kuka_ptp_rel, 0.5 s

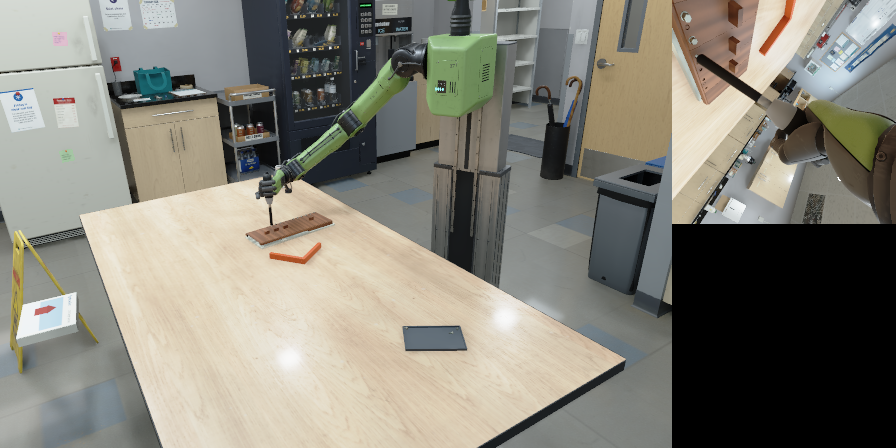R joints -7 46 49 47 -44, 468 -586 165, 84 -54 -3, 54 84 -3, 0, tips 35 64 102, 20 38 67, 5 37 67, -9 35 60. Torso joints 809. Base. Camera 1658 735 778, -72 -57 -40, -61 80 -4

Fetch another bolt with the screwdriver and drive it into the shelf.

PTP_REL {A1 0.39, A2 -0.18, A3 -0.16, A4 -0.65, A5 -0.16}
SET_index({index_x 0.9, index_y -0.8, index_z 0.2})
SET_torso({t1 0.8})
